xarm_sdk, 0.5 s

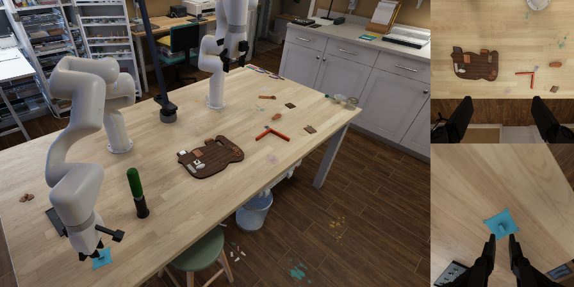R 562 -637 69, -1 -1 -100, 71 -70 1, 22. L 362 150 399, 0 0 -100, 0 100 0, 89. Camera 1099 -630 826, -57 53 -63, 66 75 2
right.set_servo_cartesian([562.2, -637.1, 68.8, 179.6, 0.8, 45.2])
right.set_gripper_position(211)
left.set_servo_cartesian([361.6, 150.3, 399.1, 180.0, -0.1, 180.0])
left.set_gripper_position(850)

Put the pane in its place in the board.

right.set_servo_cartesian([559.7, -649.8, 61.9, 180.1, 1.1, 74.7])
